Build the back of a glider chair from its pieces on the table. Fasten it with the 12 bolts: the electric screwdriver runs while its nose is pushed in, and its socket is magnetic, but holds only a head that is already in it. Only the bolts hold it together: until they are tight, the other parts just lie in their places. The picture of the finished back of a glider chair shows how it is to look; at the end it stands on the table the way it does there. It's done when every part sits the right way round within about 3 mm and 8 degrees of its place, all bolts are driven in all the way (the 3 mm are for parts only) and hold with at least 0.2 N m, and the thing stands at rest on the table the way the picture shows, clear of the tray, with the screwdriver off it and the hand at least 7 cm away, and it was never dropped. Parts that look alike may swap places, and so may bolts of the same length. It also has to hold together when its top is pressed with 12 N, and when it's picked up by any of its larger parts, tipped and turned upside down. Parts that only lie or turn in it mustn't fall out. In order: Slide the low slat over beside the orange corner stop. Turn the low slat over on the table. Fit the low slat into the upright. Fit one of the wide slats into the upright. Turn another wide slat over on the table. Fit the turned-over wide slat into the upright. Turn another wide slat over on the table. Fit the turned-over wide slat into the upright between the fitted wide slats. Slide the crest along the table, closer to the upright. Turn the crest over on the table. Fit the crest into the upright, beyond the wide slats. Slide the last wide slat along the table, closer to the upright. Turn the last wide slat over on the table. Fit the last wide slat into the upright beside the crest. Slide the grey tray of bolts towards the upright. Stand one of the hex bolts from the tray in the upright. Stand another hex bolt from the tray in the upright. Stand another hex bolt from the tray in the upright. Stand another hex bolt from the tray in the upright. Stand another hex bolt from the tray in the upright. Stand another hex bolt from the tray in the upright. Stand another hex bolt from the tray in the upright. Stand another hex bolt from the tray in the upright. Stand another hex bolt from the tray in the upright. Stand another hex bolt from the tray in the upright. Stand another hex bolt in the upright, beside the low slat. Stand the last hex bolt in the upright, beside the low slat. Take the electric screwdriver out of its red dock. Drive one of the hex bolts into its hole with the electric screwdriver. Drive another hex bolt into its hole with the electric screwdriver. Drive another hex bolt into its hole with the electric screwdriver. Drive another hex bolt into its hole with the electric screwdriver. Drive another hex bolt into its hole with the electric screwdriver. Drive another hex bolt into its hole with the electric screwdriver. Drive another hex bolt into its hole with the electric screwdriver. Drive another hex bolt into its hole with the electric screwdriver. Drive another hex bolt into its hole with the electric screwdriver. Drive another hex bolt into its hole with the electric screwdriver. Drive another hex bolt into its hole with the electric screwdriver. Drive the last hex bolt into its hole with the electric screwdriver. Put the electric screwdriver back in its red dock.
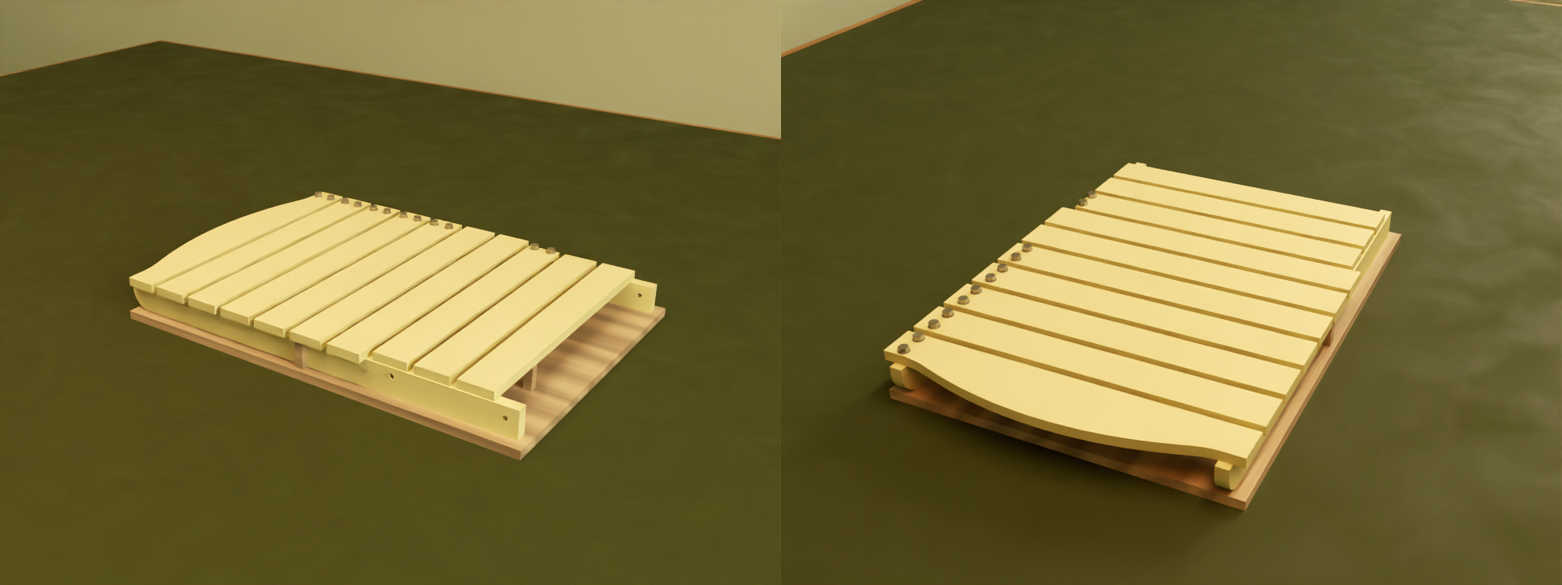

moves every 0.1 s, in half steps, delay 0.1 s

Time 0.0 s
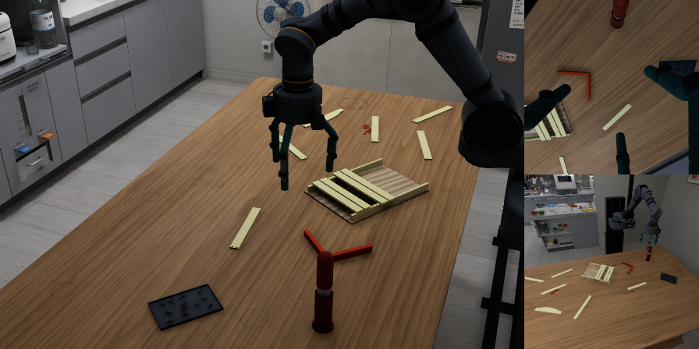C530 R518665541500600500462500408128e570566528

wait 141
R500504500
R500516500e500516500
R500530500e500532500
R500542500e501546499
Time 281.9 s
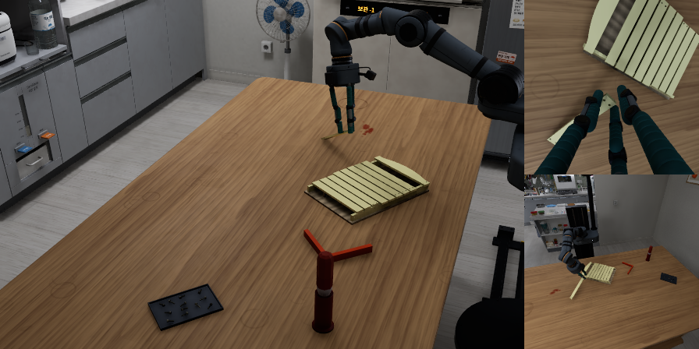C530 R565705686509593465525464410029e607626680

R536462521473528495500
R539464523473528495500
R541464522473528498500
R541464522473528501500
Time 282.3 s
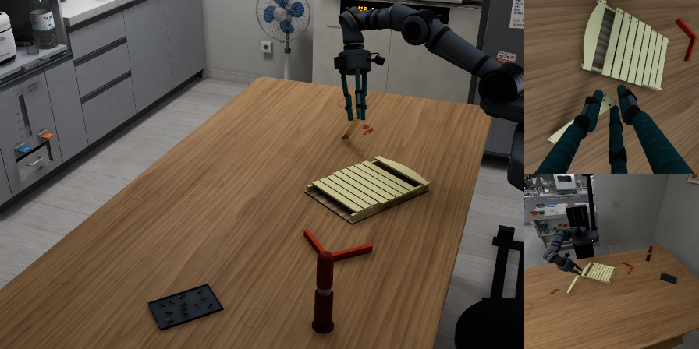C530 R572696691503584446505446416029e614628692

R541464519473528501500
R541466519472528502500
R539470521473528504500
R538470522474528505500
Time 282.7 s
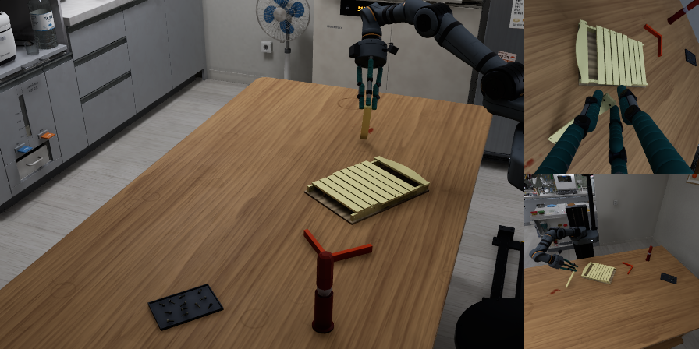C530 R581689696488572431489430429029e626625701

R538472522476526507500
R539474521474526508500
R541478522476528509500
R541480522477528511500
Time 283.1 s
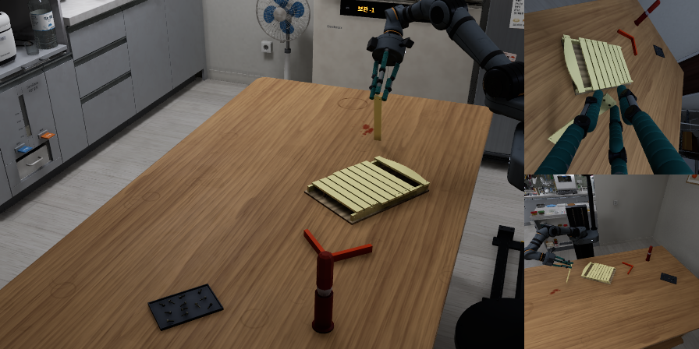C530 R589683700470557423480418447029e638622708

R541480522477526511500
R541480522476526512500
R541484525477526514500
R542488523480526514500
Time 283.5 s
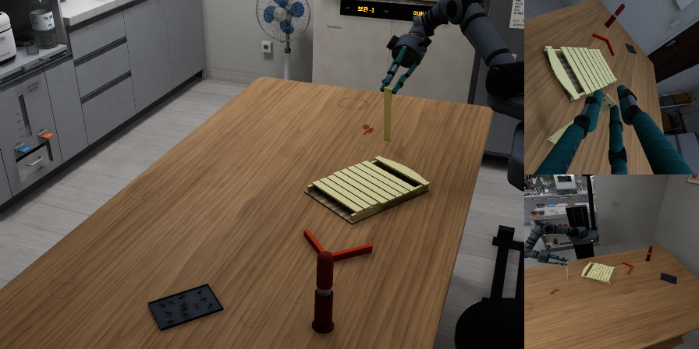C530 R598678705449540424479408467029e651620713

R541490519481526515500
R534494515484524515500
R525504512488518511500
R518516507491510505500
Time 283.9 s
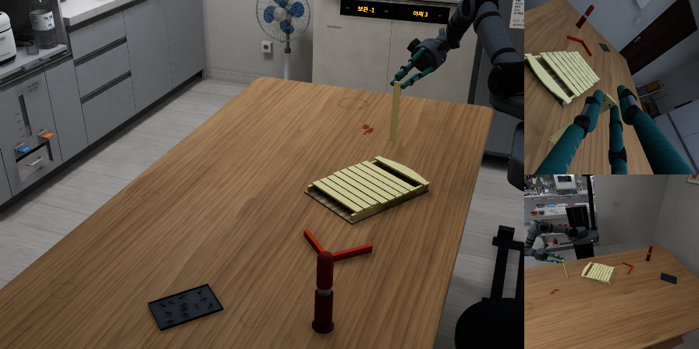C530 R606676710431522431485403484029e664621717

R510526504
R503530503499500501500
R500528500
R501526499
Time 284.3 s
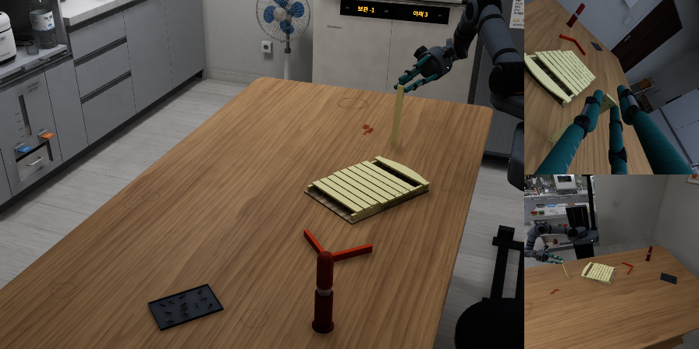C530 R609681711427517434487401488029e667625720

R501520499
R501514501
R507514504
R513514510
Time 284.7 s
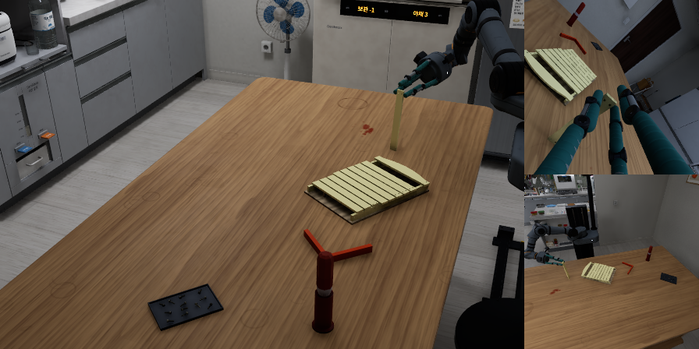C530 R609684711427516434488401489029e667628721

R519512517
R526508525
R535508530503500497500
R540508536504500493500
